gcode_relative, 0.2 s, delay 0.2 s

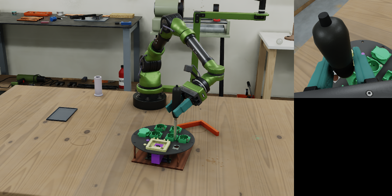R 507 157 950, 55 -66 -50, -77 -64 0, 36. Camera 1726 242 1466, -92 -14 -36, -15 99 1

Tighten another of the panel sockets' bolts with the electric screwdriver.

G91 G1 X-0.2 Y-0.2 Z-1.1 A0.0 B0.0 C0.0 S0.1
